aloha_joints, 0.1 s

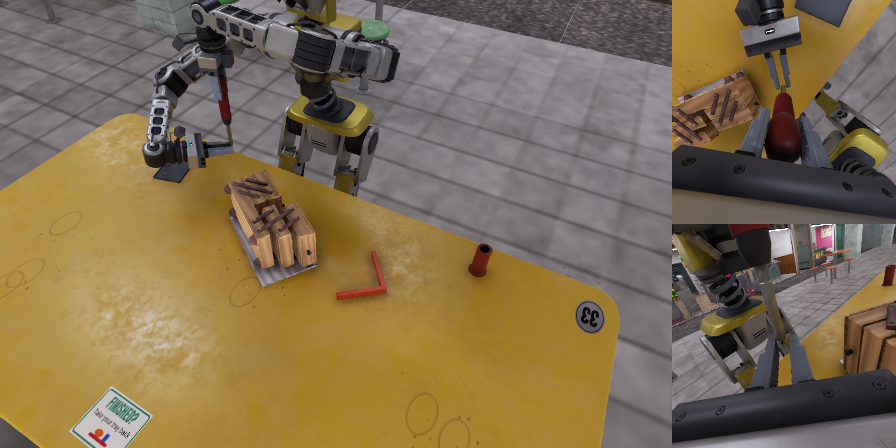R joints 48 44 -66 81 -36 100 -103, 322 -133 159, -71 70 -11, 70 71 1, 14. L joints 117 -7 -85 84 -64 93 23, 314 -128 345, 1 -2 -100, -94 -34 -1, 34. Torso joints 398. Base. Camera 1148 668 1008, -60 -32 -73, -47 88 0
[2.038, -0.128, -1.483, 1.466, -1.121, 1.617, 0.405, 0.31, 0.842, 0.772, -1.148, 1.414, -0.632, 1.754, -1.794, 0.13, 0.398, 0.000, 0.000, 0.000]

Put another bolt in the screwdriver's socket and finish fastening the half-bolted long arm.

[2.043, -0.130, -1.479, 1.457, -1.116, 1.624, 0.402, 0.00, 0.849, 0.767, -1.146, 1.388, -0.632, 1.774, -1.800, 0.13, 0.398, 0.000, 0.000, 0.000]
